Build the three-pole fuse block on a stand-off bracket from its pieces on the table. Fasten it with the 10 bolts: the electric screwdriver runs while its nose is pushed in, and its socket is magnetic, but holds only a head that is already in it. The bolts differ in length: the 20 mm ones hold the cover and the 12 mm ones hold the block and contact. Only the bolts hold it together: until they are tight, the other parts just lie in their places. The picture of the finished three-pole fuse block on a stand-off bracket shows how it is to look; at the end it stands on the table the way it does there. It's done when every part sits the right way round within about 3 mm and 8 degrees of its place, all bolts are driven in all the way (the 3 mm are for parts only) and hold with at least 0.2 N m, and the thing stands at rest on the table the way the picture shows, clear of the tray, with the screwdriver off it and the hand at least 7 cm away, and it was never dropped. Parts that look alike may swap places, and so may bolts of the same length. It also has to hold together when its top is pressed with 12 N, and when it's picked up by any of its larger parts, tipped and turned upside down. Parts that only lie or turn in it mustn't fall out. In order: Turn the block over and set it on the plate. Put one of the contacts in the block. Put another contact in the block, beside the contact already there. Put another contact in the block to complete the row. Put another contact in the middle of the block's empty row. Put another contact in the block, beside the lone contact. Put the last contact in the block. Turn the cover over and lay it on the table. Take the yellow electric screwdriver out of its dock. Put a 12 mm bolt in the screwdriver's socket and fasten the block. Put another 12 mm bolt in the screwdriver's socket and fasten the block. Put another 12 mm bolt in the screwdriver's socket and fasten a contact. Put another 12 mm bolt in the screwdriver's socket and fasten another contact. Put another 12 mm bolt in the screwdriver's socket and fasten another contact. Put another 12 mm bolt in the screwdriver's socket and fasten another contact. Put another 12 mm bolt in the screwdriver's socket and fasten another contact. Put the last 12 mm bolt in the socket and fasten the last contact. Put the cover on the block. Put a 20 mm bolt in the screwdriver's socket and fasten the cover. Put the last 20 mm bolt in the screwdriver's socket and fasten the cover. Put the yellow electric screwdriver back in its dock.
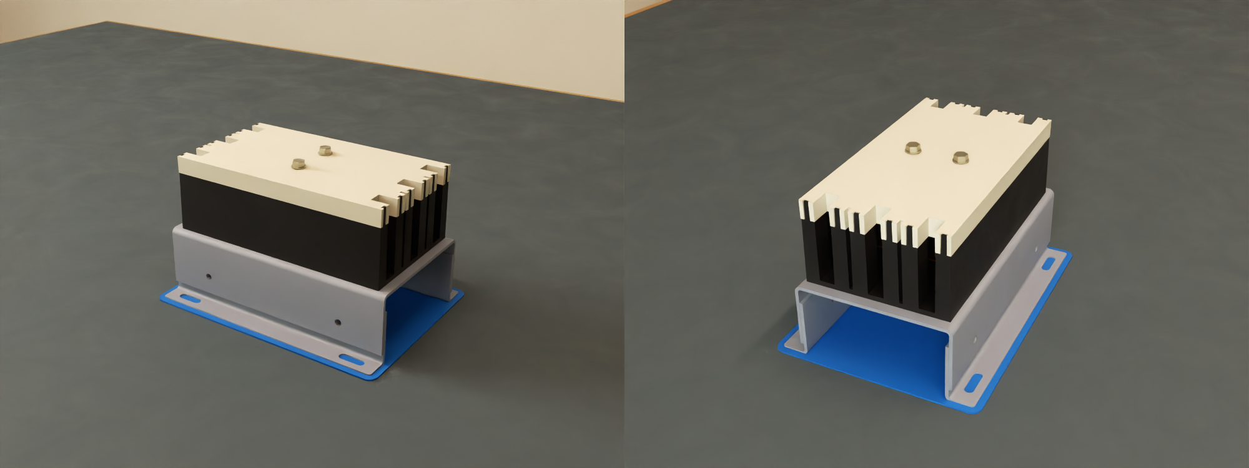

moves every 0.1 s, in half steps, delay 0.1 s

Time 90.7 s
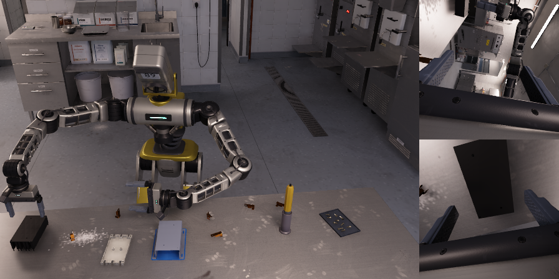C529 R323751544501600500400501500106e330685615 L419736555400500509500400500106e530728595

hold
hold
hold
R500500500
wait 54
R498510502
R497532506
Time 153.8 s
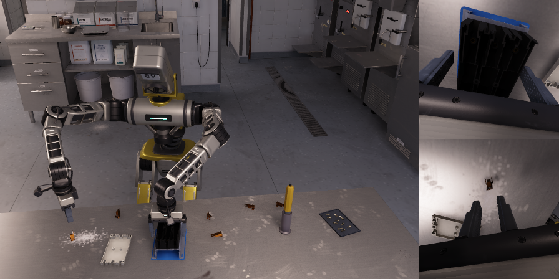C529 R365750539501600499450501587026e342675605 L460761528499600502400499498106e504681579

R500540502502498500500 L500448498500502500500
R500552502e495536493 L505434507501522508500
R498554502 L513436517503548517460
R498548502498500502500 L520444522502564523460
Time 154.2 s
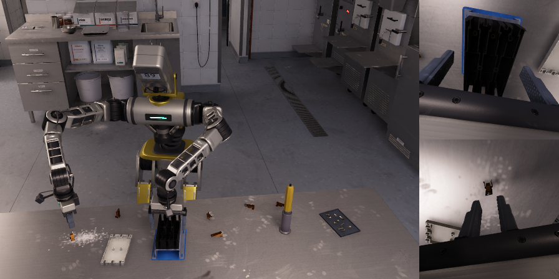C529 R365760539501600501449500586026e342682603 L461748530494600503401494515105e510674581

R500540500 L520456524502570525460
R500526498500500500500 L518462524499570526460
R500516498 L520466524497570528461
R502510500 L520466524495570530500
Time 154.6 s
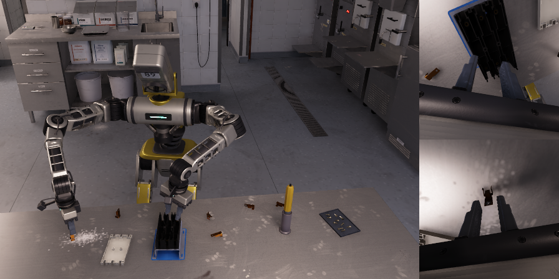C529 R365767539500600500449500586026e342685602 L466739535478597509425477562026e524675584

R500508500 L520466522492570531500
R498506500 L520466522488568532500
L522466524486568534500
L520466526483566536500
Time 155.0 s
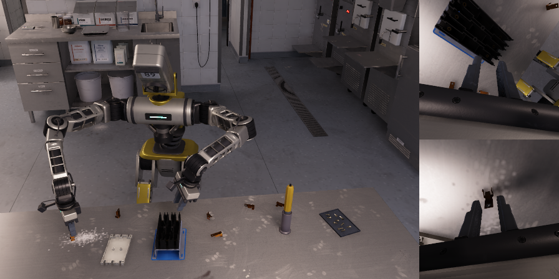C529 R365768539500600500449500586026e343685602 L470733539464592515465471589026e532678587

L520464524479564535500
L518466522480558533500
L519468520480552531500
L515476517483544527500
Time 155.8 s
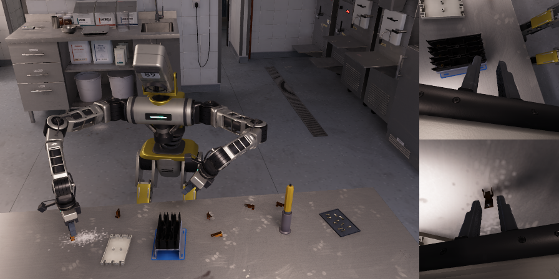C529 R365768539500600500449500586026e343685602 L476721547442578526539499592026e545685594

L502496500497506504500
L502498500498504502500
hold
hold
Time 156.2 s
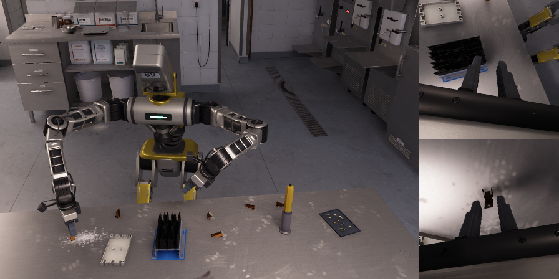C529 R365768539500600500449500586026e343685602 L477721547442577526542501591026e545685595

hold
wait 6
R500500500500500500495
hold
R500500500500500500495
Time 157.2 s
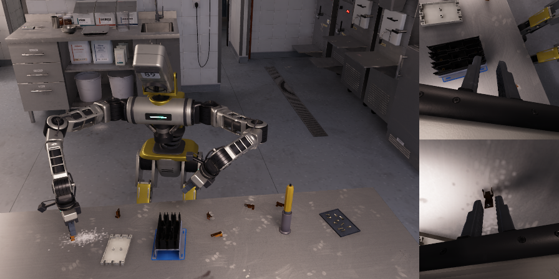C529 R365768539500600500449500586021e343685602 L477720547442577526542501591026e545685595

hold
R500500500500500500495
hold
R500500500500500500496
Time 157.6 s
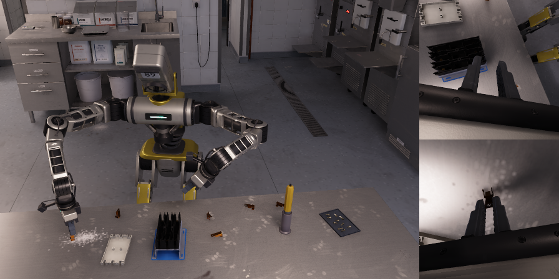C529 R365768539500600500449500586013e343685602 L477720547442577526542501591026e545685595

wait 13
R502484500 L493508503
R504458499 L484520507
R526444503495484493500 L480526511e498504500
R561450511490460486500e485478516 L480524511502500500500
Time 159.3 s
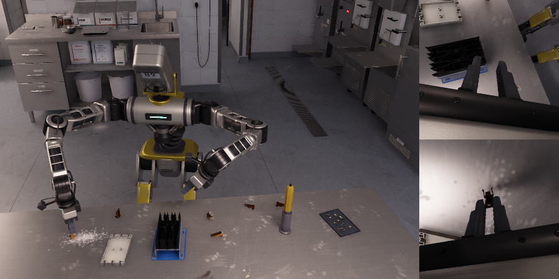C529 R366762539500600499448501586013e341683604 L474723548442577527542501591026e545686594

R587462516486444479500 L487514506
R599468514482438476500 L493506503
R601476517478436478500
R601472515473436479500
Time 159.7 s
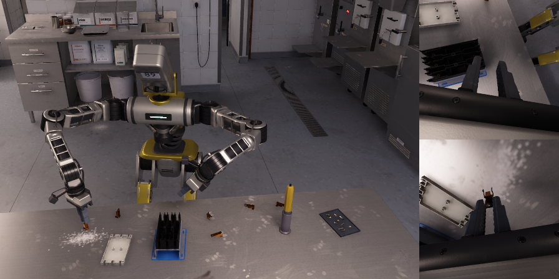C529 R385754542517598491420519556013e338681606 L472726549442577527542500591026e545686594

R601472517471436480500
R599472516469438482500
R599474514464440483500e503506496
R601474515462440483500
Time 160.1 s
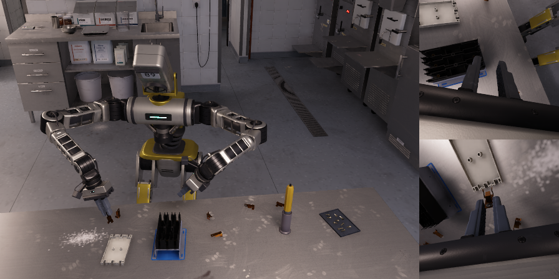C529 R406748546536591482408538508013e338682606 L472726549442577527542500591026e545686594

R601474517460442486500
R600472518455446488500
R599470516452448487500
R597470516451448489500
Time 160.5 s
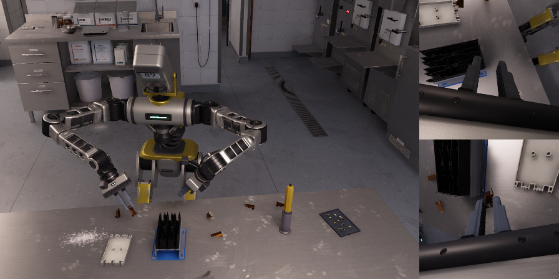C529 R425743549552582475417541463013e340684604 L472726549442577527542500591026e545686594

R593470515451452491500e526502480
R590472519448456493500
R582474517452462493500
R571478513458468494500
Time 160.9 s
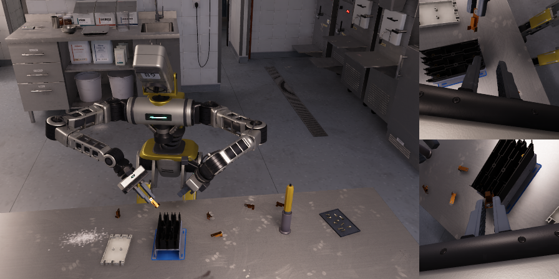C529 R448736553569565468443521420013e347685599 L472726549442577527542500591026e545686594

R557482509466476496500
R548486507472482497500
R530492505482490499500
R512496502492496499500
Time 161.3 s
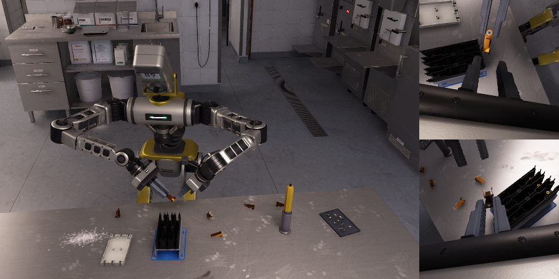C529 R460733555576556466458501409013e351688596 L472726549442577527542500591026e545686594

hold
hold
hold
hold
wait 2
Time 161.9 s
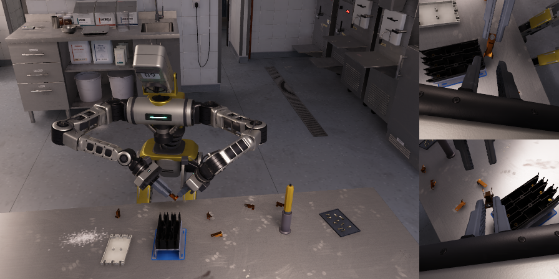C529 R460732555576555465458500409013e351688596 L472726549442577527542500591026e545686594

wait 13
L496504501
L482520507500498500500
L473532511500498498500
L476530510
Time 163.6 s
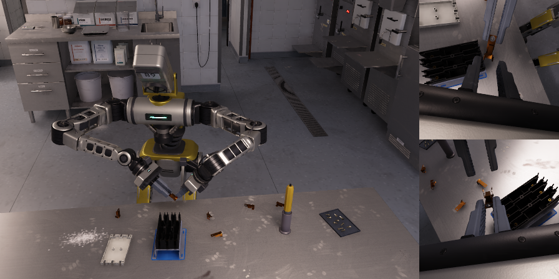C529 R460732555576555465458500409013e351688596 L469730551442577527541500591026e544687594

L482522507
L491514504
L495508503
hold
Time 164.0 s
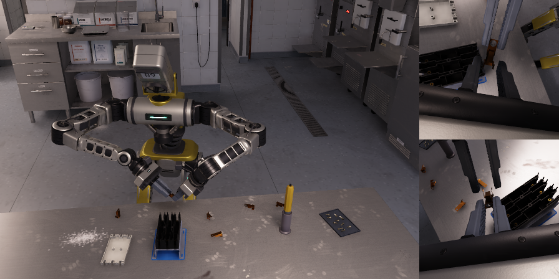C529 R460732555576555465458500409013e351688596 L466733552442577527541499591026e544688593

hold
hold
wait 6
L500500500502500500493
hold
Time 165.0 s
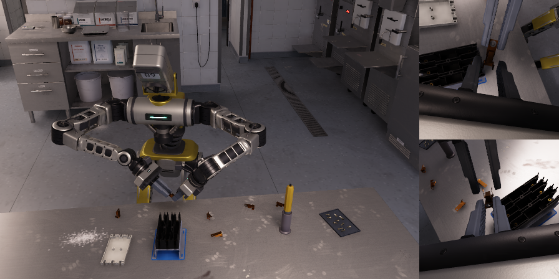C529 R460732555576555465458500409013e351688596 L466733552442577527541499591024e544688593

hold
L500500500500500500493
hold
hold
hold
L500500500500500500493
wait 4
R500500500500500500516
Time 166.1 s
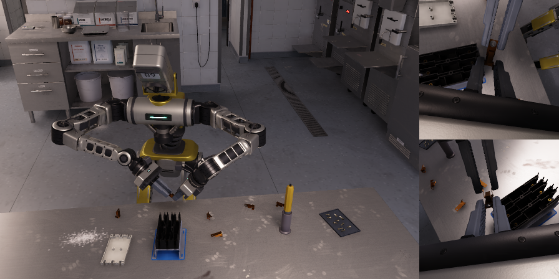C529 R460732555576555465458500409013e351688596 L466733552442577527541499591017e543689593

hold
hold
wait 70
R498498502 L500500498498502500500
R478488510e481484513 L506494491490508498500
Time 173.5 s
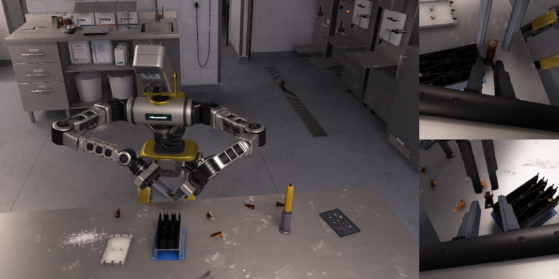C529 R460732555576555465458500409029e351688596 L466733552442577527541499591017e543689593

R454478520501500504500 L509488485480516500500
R430492528507500518500 L501496482465530500500
R415518531514498535497 L491512480452544497500
R403538529520498548500 L484522479448552495500
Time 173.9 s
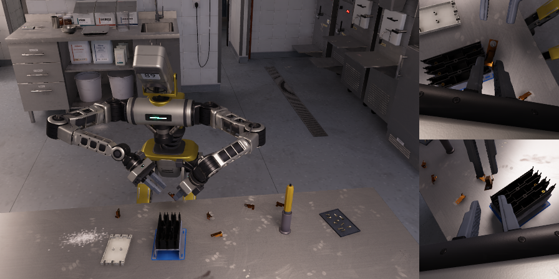C529 R449730559571562467458499409029e343680603 L467732549447582521556516581017e542688592

R397546528522496555500e489462518 L482522478448554495500
R395550527524496555500 L482522476448554493500
R395548527524496555500 L484522477451554491500
R401546529525496553500 L488522479457552488500
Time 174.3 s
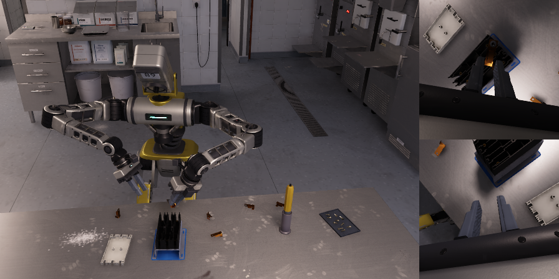C529 R430739564546586478460498408026e341674606 L464737544455589509580535548017e539688590

R410540526522496549500e515478497 L489522482461546489500
R425534523519498542500 L493530484471534491500
R438526519514498535500 L494538491483522493500
R455518514511498527500 L497536495492512497500
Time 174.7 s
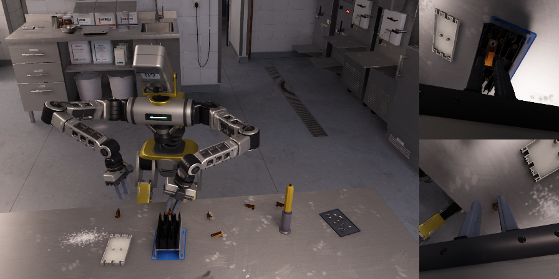C529 R409748570512599495463500407026e343670606 L461743540464593496593536506017e536690588

R468512508507498518500 L498526498
R483506505504500509500 L502514500
L500506500
hold
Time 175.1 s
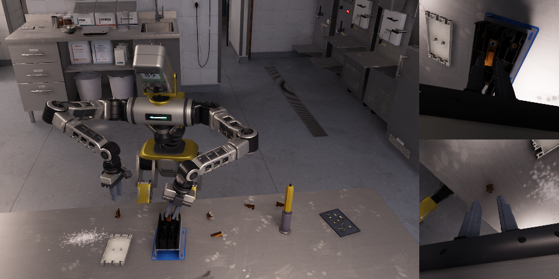C529 R403750572501600500464500407026e344670605 L461748540465593495594535502017e536691588

hold
hold
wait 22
L500504500500500498500
L500508498
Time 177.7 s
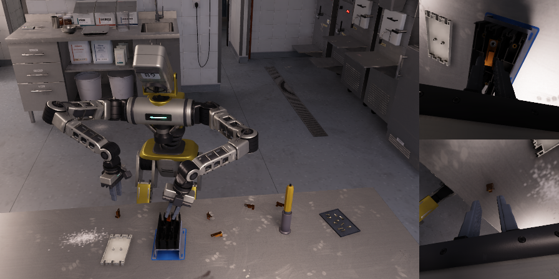C529 R404750572501600500464500407026e344670605 L461748540465594496594535502017e536691588

L500508498
L500506500
L500506500
L502506500
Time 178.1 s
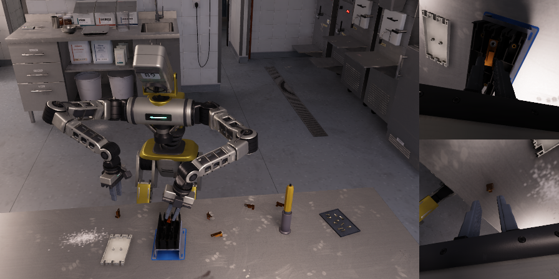C529 R404750572501600500464500407026e344670605 L461750539466594496594534502017e535692587

L502504500
L502504500
L502504500500500498500
L502504500499500494500
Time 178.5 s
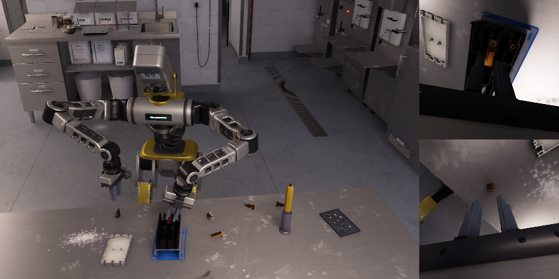C529 R404750572501600500464500407026e344670605 L461751539466594496594534502017e535692588

L500502500501500486500
L498504500500500476500
L494506499501500470500e451474477
L494506499500500467500
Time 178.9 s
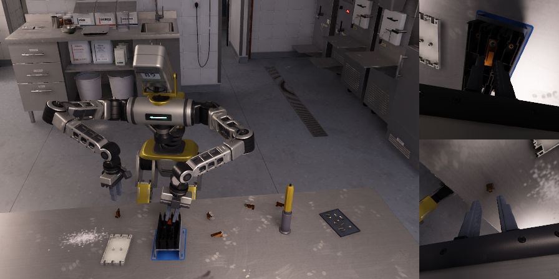C529 R404750572501600500464500407026e344670605 L461752539481598496598519502017e529689584

L494506499500500469500
L496508501501500474500
L496506499503500484500
L498506500503500494500
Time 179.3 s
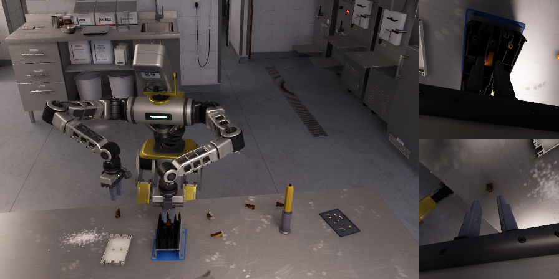C529 R404750572501600500464500407026e344670605 L460753539499600497600501502017e519686581

L500508500504500499500
L500506500504500501500
L500504500
L500502500502500500500
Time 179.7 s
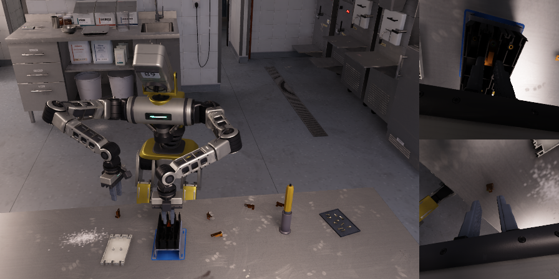C529 R404750572501600500464500407026e344670605 L460755539500600499600500502017e518687580

hold
hold
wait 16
L500500500500500500515
L500500500500500500506
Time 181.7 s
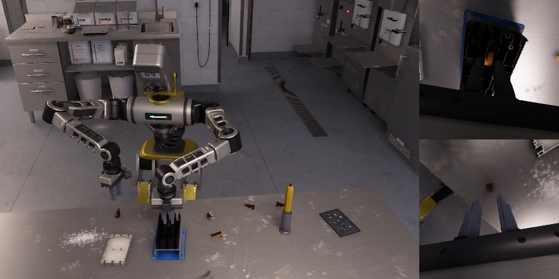C529 R404750572501600500464500407026e344670605 L460755539500600500600500502017e518688580

hold
hold
hold
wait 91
R500504500 L500496500
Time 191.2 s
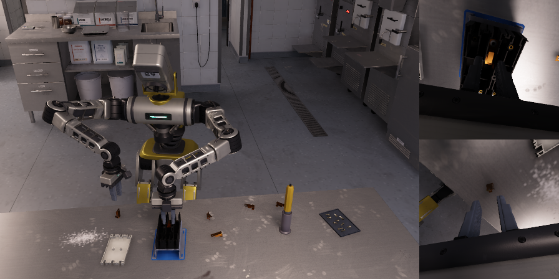C529 R404750572501600500464500407026e344670605 L460755539500600500600500502023e518688580

R500528500 L500474500
R498554500500498502500 L504450501503498505500
R500564500 L519442506514486525500
R500558502 L532448512527474544503
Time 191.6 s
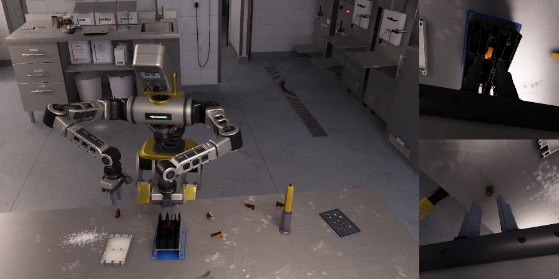C529 R403759572500600500465500406026e345674602 L461746540492600504600507506023e522685582

R502544500 L540456515535468553500
R500530500 L539460517539468554500
R498520500 L540462514541468552500
R498512500 L539462511542470550500
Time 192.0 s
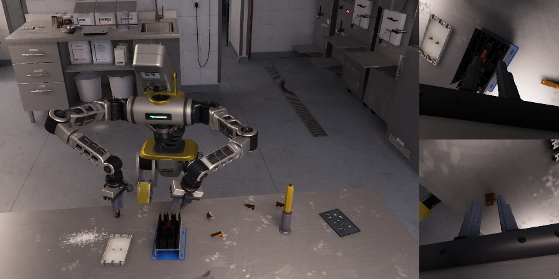C529 R403767572500600500465500406026e346678601 L470737543452585523585538535026e538691589

L537464509542474546500
L535468508541480542500
L531472506534486535500
R500500500 L526476505528490525500
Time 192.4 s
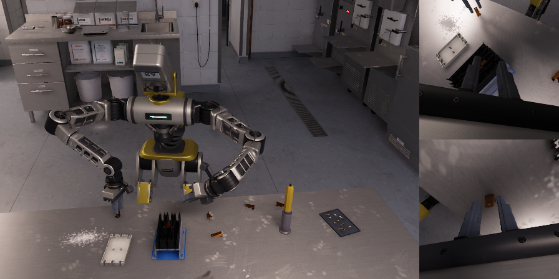C529 R403767572500600500465500406026e346679601 L478730544425557534564548560026e544698593

L520482504521492518500
L513488505516494513500
L508492503511498508500
L504494501507500505500
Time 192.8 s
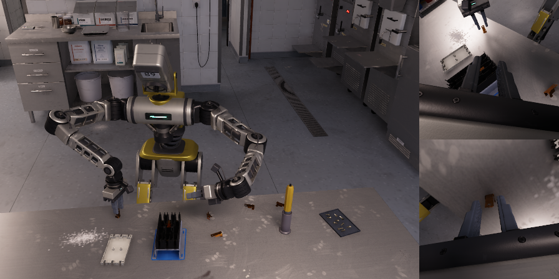C529 R403767572500600500465500406026e346679601 L481727545418544537556546569026e545700594

hold
hold
hold
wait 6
R500500500500500500495
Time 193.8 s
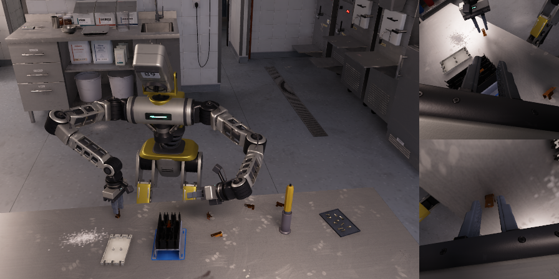C529 R403767572500600500465500406026e346679601 L481726545418543538556546569026e544700594

hold
R500500500500500500495
hold
R500500500500500500495
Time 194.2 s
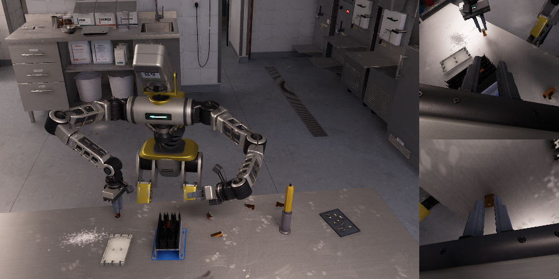C529 R403767572500600500465500406017e346679601 L481726545418543538556546569026e544700594

hold
R500500500500500500496
hold
R500500500500500500496
R500500500500500500504
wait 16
R500498500 L498500502
R502476500 L486506508
R506452499498494500500 L475512512e505500505
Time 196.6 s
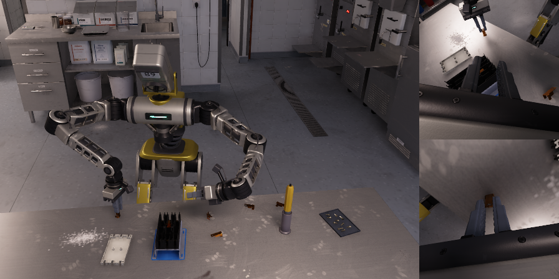C529 R403766572500600500465500406013e346678601 L480727546418543538556546569026e544701594

R521448496494472499500e505468505 L471514513500498500500
R537458488488446500500 L474512509
R548466484484432501500 L485508505
R550474485482428501500
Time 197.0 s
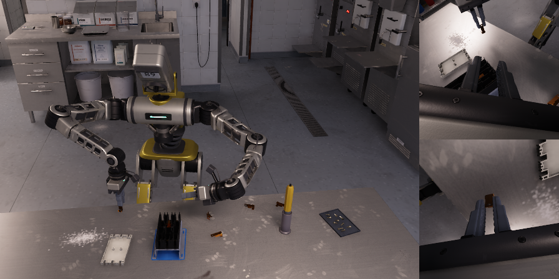C529 R409757571501600494491494401013e347673601 L475729548418543537555545570026e545701595

R552476485479428502500
R551478487479428504500e528482489
R551478487480428509500
R551478489480430511500
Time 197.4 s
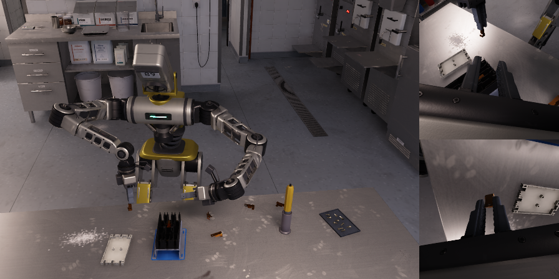C529 R420752568505598480544480412013e353670599 L475729548418543537555545570026e545701595

R551476489477430512500
R551476489477430514500
R551478489477432516500
R551478489476432518500e540478495
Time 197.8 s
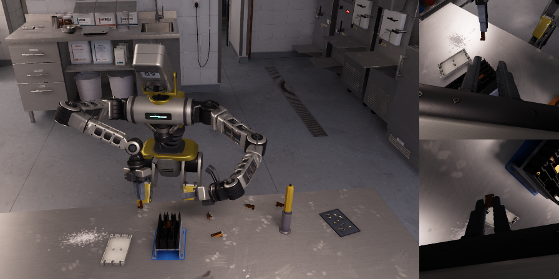C529 R432746565510594466586475456013e362666596 L475729548418543537555545570026e545701595

R551474487474434520500
R549472487474434522500
R549474487473436526500
R547476486473436527500
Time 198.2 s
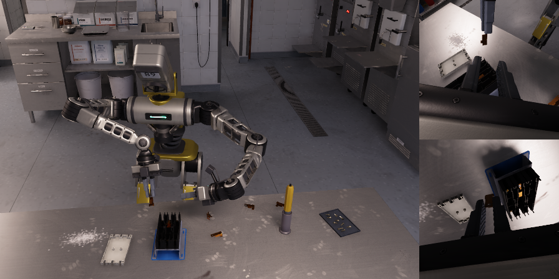C529 R443741562514588454599488507013e371661595 L475729548418543537555545570026e545701595

R550476485472438529500
R550476485470438529500e550472505
R549478487470442531500
R547478490472446531500
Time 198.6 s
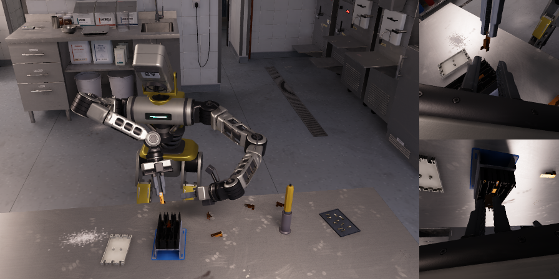C529 R452736559518581445588512546013e378657596 L475729548418543537555546570026e545701595

R540480491476452530500
R534482490479460527500
R528486493482470521500
R521488496485478516500
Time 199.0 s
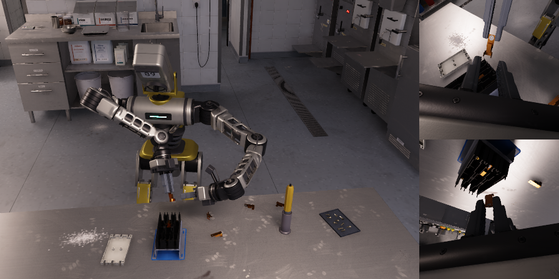C529 R461732557521575437561540568013e389652598 L475729548418543537555545570026e545701595

R513492496492488509500
hold
R500500500500498500500
hold
